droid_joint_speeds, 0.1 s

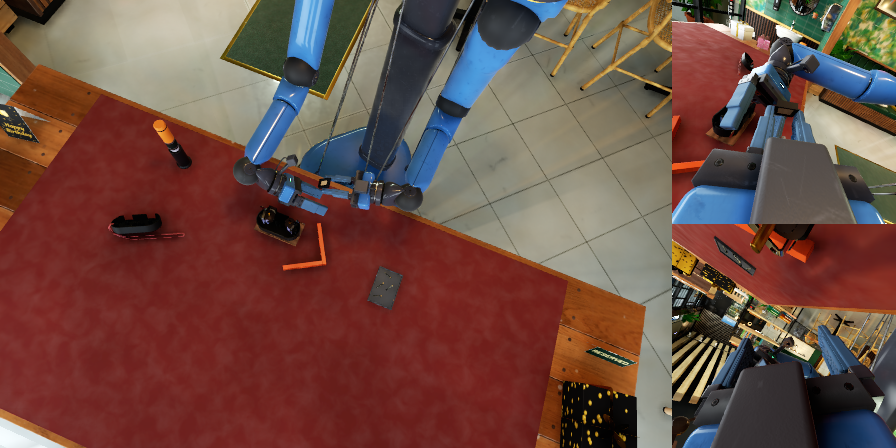R joints -10 17 69 66 -99 36, 447 57 125, -36 85 -39, -54 -53 -65, 92. L joints 10 -17 109 80 -76 -75, 414 59 190, 40 -90 -16, -88 -43 18, 27. Torso joints 706. Base. Camera 784 273 1154, -29 -13 -95, -59 80 7

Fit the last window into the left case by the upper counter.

[0.07, 0.01, 0.28, -0.38, -0.24, -0.35, 0.08, 0.00, 0.00, 0.00, 0.00, 0.00, 0.00, 1.00, 0.000, 0.000, 0.000, 0.00]
